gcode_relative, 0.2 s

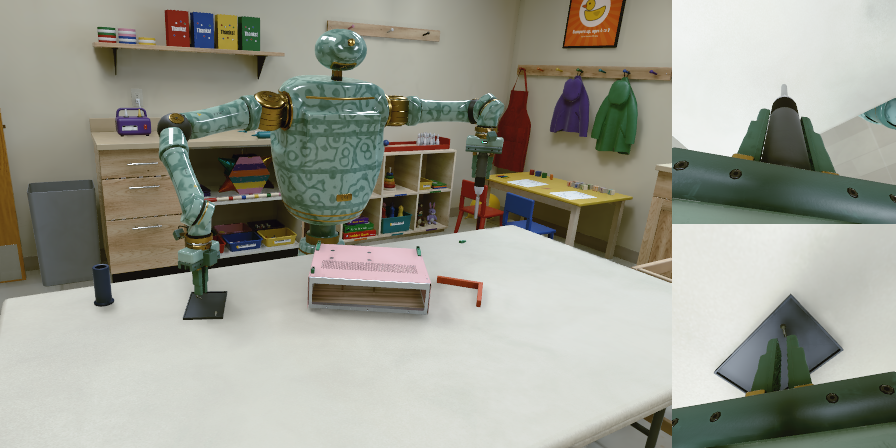R 365 -541 33, 0 0 -100, -61 79 0, 9. L 400 363 292, 1 0 -100, -71 -70 -1, 33. Base. Camera 1581 -816 600, -84 46 -30, 47 88 4

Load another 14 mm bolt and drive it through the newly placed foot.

T1 G91 G1 X-0.6 Y-0.2 Z-2.4 A0.0 B0.0 C0.0 S9.5
T2 G91 G1 X0.0 Y0.0 Z0.0 A0.0 B0.0 C0.0 S0.1
